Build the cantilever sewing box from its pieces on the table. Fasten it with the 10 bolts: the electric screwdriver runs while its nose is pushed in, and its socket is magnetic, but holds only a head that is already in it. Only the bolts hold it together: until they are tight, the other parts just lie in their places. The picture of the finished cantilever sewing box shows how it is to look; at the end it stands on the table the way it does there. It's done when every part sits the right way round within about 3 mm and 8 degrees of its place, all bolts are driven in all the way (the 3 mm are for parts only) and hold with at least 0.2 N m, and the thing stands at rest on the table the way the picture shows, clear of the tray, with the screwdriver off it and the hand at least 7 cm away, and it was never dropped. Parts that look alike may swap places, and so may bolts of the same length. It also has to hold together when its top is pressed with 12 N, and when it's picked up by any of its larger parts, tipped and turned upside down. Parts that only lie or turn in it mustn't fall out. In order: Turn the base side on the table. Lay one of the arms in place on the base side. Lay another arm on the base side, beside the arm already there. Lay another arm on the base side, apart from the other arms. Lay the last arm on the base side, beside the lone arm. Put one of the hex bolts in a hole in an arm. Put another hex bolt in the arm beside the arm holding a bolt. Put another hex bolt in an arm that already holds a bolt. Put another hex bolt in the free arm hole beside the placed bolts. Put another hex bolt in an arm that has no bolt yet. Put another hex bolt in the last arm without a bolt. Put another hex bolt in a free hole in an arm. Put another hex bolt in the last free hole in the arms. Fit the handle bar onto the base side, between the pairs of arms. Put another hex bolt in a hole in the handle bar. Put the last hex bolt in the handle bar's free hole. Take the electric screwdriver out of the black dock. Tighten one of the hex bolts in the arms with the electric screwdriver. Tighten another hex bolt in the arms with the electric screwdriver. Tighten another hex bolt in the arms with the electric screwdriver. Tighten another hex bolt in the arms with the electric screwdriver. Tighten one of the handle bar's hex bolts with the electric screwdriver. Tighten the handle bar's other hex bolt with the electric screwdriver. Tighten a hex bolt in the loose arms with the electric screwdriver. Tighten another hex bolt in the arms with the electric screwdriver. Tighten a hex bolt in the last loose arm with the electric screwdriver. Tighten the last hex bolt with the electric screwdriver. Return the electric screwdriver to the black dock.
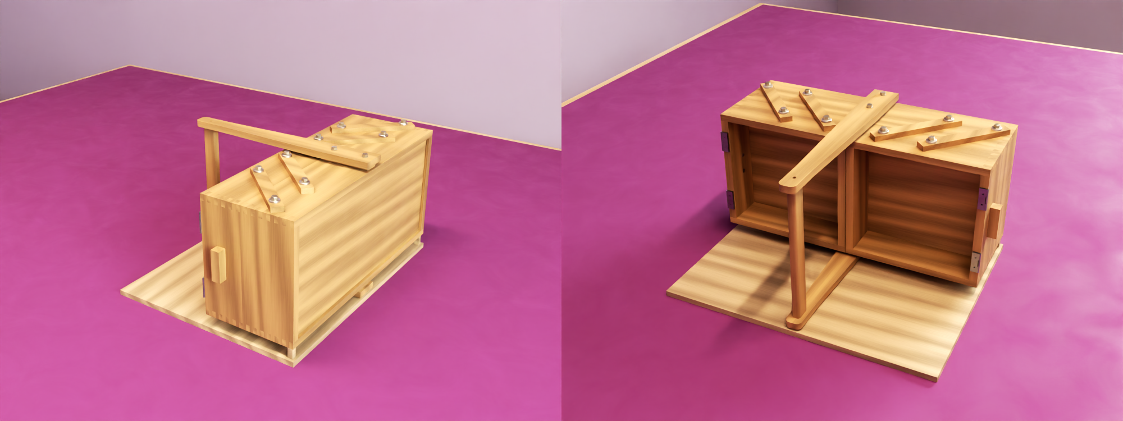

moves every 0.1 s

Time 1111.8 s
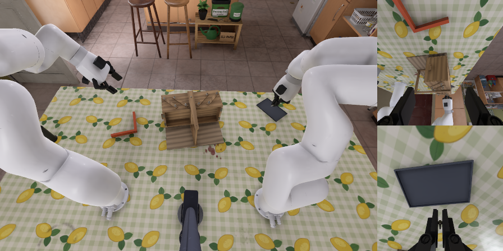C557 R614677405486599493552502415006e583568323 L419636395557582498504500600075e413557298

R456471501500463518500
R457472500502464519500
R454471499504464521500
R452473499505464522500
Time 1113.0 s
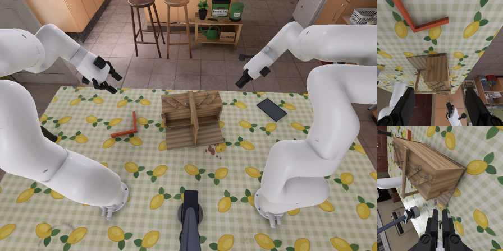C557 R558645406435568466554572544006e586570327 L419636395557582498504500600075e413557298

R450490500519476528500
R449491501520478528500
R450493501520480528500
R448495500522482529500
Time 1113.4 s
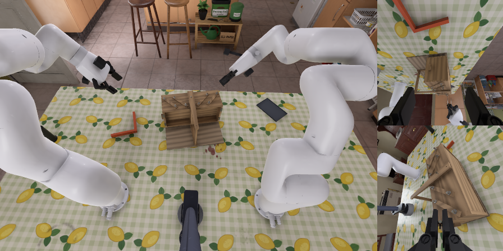C557 R537641406424551460504566575006e585574332 L419636395557582498504500600075e413557298

R448498499523484530500
R451500500523486529500
R454504500523488528500
R457507499522490527500
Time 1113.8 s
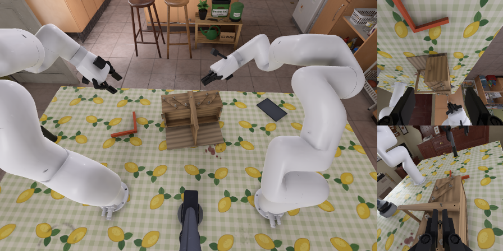C557 R518640406417533456468537587006e584580338 L419636395557582498504500600075e413557298

R467511498518494523500
R475514498514496518500
R484514497509498511500
R491511498505499505500
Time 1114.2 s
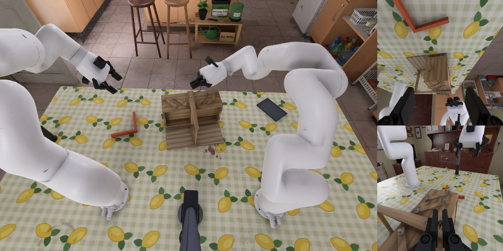C557 R505646405413518454453502588006e583586343 L419636395557582498504500600075e413557298

R495507498
R498504499
hold
hold
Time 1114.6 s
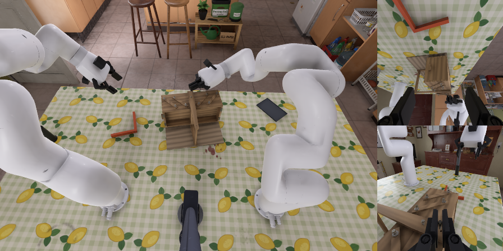C557 R503648405413517454453500588006e583587343 L419636395557582498504500600075e413557298

hold
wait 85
R499501501
R498503501
R498505501
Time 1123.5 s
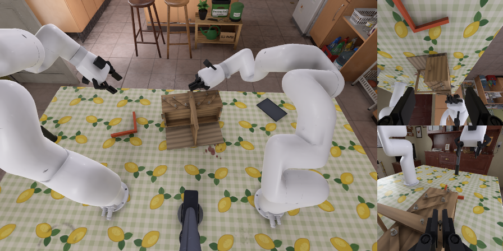C557 R503648405413517454453500588006e582587344 L419636395557582498504500600075e413557298

R499505500
R500503500
R500502499
hold
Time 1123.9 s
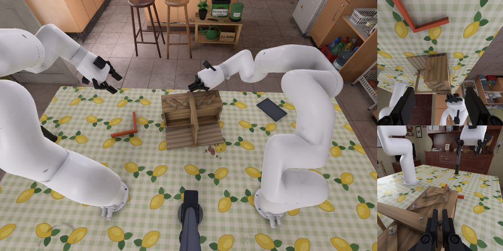C557 R503650405413517454453500588006e582588344 L419636395557582498504500600075e413557298

R500501500
R500501501
hold
R500502500
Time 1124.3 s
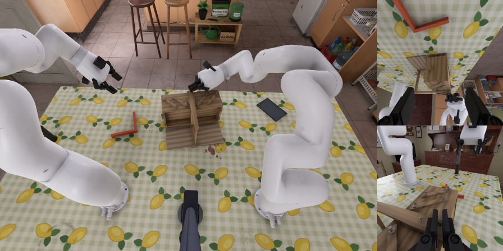C557 R503650405413517454453500588006e582588344 L419636395557582498504500600075e413557298

R500502500
R500503500
hold
hold
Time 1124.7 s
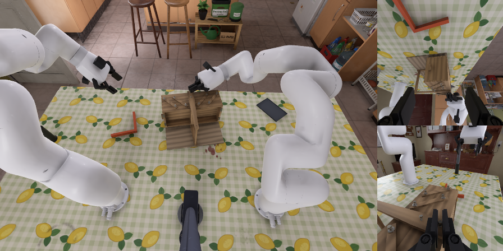C557 R503651405413517454453500588006e582588345 L419636395557582498504500600075e413557298

hold
hold
hold
hold
hold
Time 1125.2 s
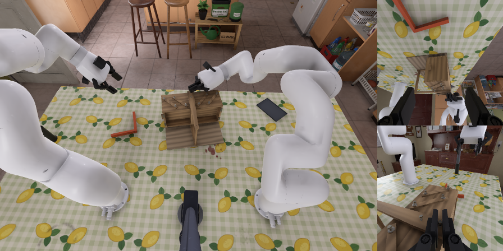C557 R503651405413517454453500588006e582588345 L419636395557582498504500600075e413557298

hold
hold
hold
hold
hold
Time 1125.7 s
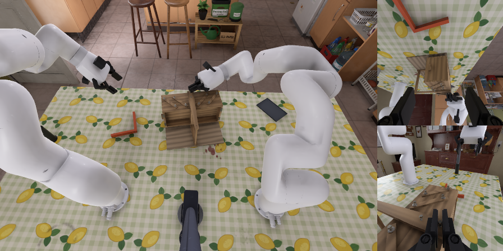C557 R503651405413517454453500588006e582588345 L419636395557582498504500600075e413557298

R500500500500500500514
R500500500500500500506
hold
hold
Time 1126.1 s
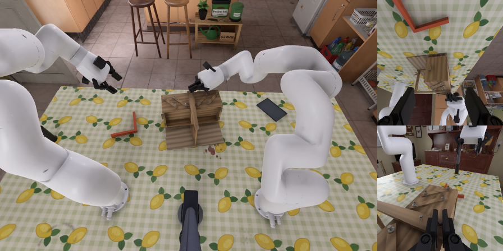C557 R503651405413517454453500588006e582588345 L419636395557582498504500600075e413557298

hold
hold
hold
hold
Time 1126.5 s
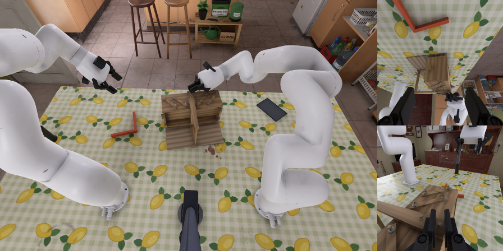C557 R503651405413517454453500588012e582588345 L419636395557582498504500600075e413557298

hold
hold
hold
hold
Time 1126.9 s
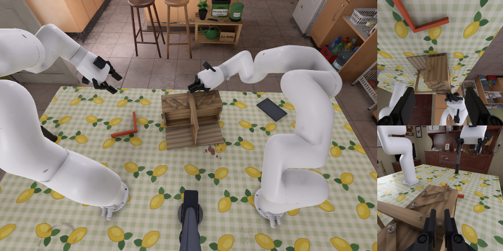C557 R503651405413517454453500588012e582588345 L419636395557582498504500600075e413557298

hold
hold
hold
hold
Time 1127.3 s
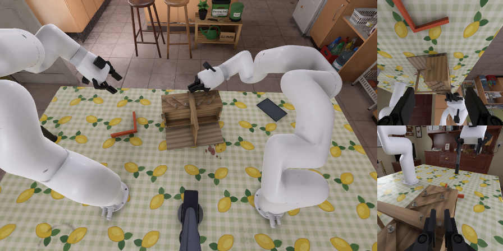C557 R503651405413517454453500588012e582588345 L419636395557582498504500600075e413557298

hold
hold
hold
hold
